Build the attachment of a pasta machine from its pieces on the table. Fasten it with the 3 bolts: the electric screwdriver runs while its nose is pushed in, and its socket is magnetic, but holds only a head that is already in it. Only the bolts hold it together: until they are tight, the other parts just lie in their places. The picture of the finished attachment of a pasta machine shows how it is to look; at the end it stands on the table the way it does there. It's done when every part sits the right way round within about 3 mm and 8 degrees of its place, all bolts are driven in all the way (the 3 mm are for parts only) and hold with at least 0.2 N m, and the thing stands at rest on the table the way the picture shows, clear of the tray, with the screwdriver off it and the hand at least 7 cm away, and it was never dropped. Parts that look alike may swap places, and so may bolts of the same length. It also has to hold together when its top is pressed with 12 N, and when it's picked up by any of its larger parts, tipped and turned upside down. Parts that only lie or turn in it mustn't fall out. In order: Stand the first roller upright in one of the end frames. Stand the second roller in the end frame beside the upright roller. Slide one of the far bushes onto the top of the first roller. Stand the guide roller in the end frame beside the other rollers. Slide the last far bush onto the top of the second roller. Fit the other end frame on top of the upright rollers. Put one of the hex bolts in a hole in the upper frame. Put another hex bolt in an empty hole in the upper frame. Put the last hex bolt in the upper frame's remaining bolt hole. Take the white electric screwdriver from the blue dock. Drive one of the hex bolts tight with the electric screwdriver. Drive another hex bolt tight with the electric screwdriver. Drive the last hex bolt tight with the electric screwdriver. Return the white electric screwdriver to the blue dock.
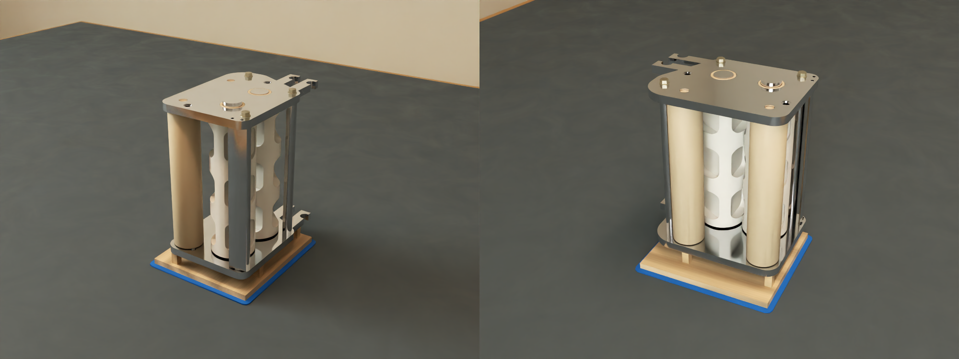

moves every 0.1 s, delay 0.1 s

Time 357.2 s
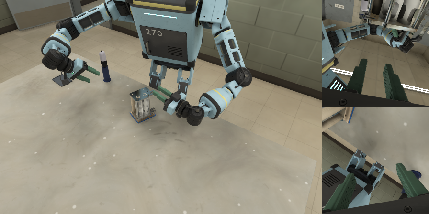C542 R413671491563570534423562515074e373633548 L494664457420478556442504419030e594663477

R483504514509512511500
R483504513509512511500
R483504513509513511505
R482502513508513511500
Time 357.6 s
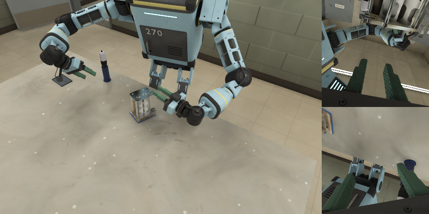C542 R406673497557575533419545537079e370629555 L494664457420478556442504419030e594663477

R482502514508513511500
R483503514508513511500
R483504513507514511504
R482505512507514511500
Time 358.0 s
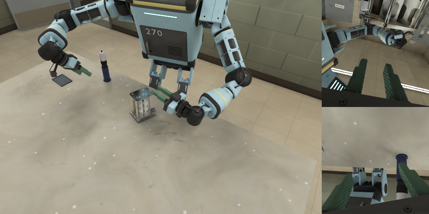C542 R398674503550580532422526557083e367626562 L494664457420478556442504419030e594663477

R482505512507514510500
R483505513506514510500
R483505513506515511500
R483505514506515511500
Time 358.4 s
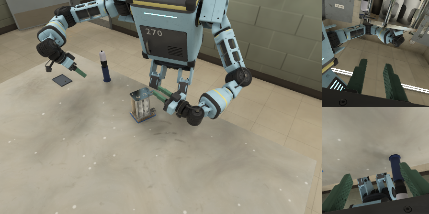C542 R390676508544585529434508575083e366623568 L494664457420478556442504419030e594663477

R482505514506515510505
R483505514505515510500
R483506514505515510500
R484506514505515510497
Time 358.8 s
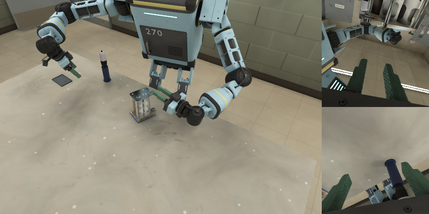C542 R382679515536589527456491589088e365619577 L494664457420478556442504419030e594663477

R483505513504516510500
R483505513503516510500
R483505514503516510500
R484506513503516509500
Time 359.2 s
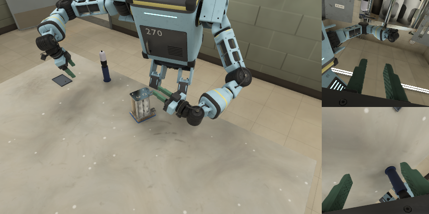C542 R376681520530592524477482596085e365617582 L494664457420478556442504419030e594663477

R483507513503516509500
R483507513503516510500
R483507513502516510500
R483508512502517509500
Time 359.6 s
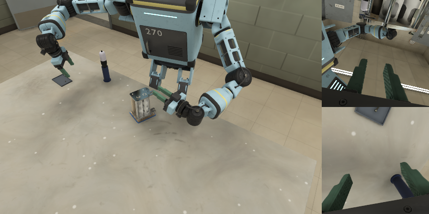C542 R368684526522595522504476597085e365615588 L494664457420478556442504419030e594663477

R484508511502517509500
R484508511501517509500
R484508512500517509500
R485508513500517509500
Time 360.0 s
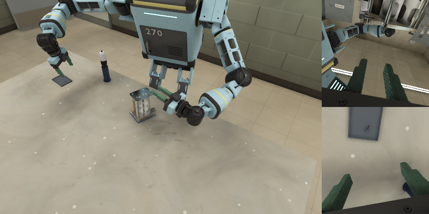C542 R361687531514597519532477592085e366613592 L494664457420478556442504419030e594663477

R485508512500516508500
R485509511500517508500
R485510511499517508500
R485511510499517508500
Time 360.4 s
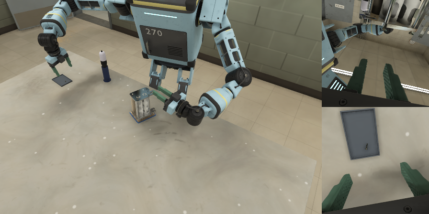C542 R354692536506599516560484579085e367610598 L494664457420478556442504419030e594663477

R485511510499517508500
R485511510498517508500
R486511509498516508500
R489511509498515507500
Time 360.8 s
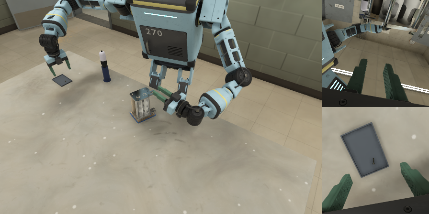C542 R348696540499599514577492563085e368608599 L494664457420478556442504419030e594663477

R491509507498512506500
R494506505499508504500
R497504502499505502500
R499501501
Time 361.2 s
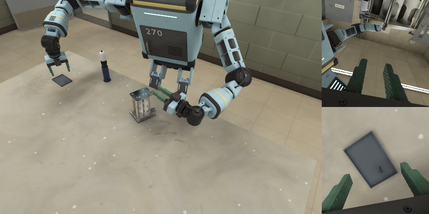C542 R345700543493599512587500550085e368608601 L494664457420478556442504419030e594663477

hold
R500500500
hold
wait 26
R500500500500500500483
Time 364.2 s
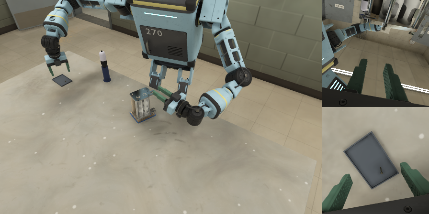C542 R345700543493599512587500549085e368608601 L494664457420478556442504419030e594663477

R500501499499500499500
R501502498497500499473
R503505498494500497500
R504507497491501495480
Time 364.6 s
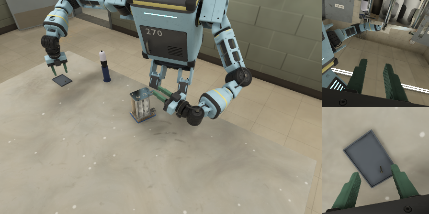C542 R345701542495599509587500549051e368607601 L494664457420478556442504419030e594663477

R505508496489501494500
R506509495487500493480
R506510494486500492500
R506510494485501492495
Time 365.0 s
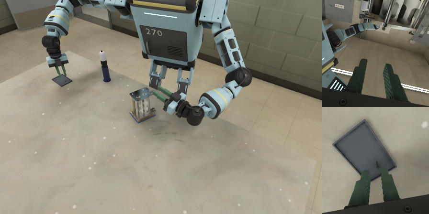C542 R348704540505600491587500549017e369606603 L494664457420478556442504419030e594663477

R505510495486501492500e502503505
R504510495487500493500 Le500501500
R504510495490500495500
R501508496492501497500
